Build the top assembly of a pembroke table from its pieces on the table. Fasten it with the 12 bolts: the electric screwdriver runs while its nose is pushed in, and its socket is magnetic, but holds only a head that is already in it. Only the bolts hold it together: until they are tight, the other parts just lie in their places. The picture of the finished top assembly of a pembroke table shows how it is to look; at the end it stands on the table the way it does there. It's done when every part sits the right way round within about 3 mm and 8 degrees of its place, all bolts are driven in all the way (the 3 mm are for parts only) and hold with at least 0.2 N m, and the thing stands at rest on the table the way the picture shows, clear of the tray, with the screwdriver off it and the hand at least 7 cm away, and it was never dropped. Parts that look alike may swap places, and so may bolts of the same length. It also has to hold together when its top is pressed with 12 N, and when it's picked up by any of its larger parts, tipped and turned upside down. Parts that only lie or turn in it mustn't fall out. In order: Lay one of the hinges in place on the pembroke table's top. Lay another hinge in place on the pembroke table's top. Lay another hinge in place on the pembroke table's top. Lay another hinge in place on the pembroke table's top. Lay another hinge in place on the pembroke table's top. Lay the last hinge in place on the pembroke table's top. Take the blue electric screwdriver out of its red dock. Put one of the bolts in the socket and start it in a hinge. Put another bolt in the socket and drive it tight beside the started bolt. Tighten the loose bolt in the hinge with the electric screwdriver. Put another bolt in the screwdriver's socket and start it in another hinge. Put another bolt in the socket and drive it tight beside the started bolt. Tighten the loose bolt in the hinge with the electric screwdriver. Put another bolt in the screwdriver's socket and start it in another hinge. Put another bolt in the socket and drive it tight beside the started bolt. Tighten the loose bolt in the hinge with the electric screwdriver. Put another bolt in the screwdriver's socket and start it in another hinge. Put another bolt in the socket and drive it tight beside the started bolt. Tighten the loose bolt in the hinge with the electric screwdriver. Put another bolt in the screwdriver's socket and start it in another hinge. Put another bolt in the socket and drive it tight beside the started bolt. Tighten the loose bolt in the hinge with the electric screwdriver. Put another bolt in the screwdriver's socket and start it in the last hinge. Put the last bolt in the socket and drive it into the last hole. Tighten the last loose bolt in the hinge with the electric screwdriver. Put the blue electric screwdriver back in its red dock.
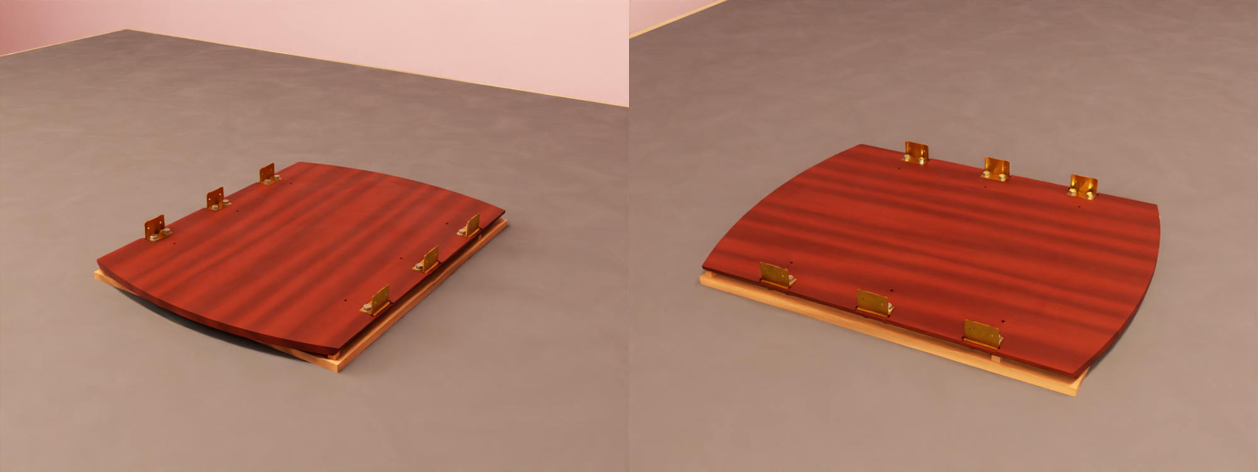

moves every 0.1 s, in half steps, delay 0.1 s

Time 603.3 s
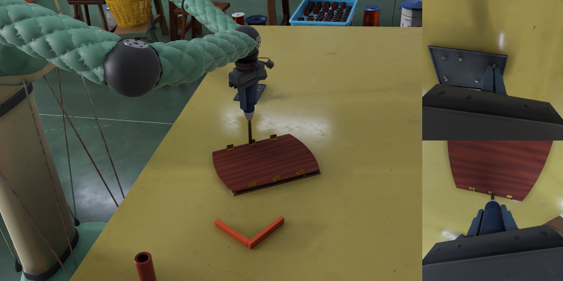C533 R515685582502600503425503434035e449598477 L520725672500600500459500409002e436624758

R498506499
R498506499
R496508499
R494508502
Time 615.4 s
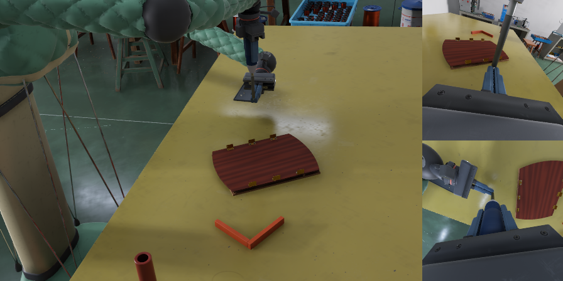C533 R521663623502600502538501408035e464583511 L520701622473521406404498527001e433650741

R498494499502506499500
hold
hold
hold
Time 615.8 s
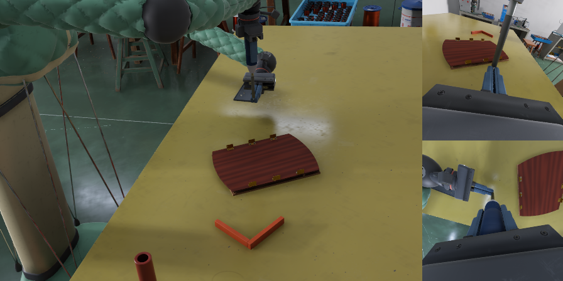C533 R521663623502600502530501404035e464583510 L520701622473521406404498527002e433650741

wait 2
L498498499502500499514
L498498499502500499508
L498498499500500500500
hold
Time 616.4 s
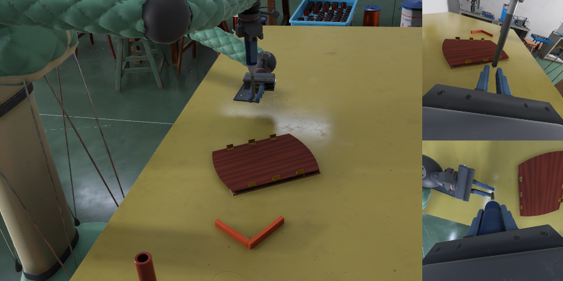C533 R521663623502600502530501404035e464583510 L520701622473522406404498527016e433650741

L498496499
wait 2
R498494492500502500500 L499498502
R498494484500504500500 L499498511501500496500
R499494465500510500500 L500498521504504484500e510492499
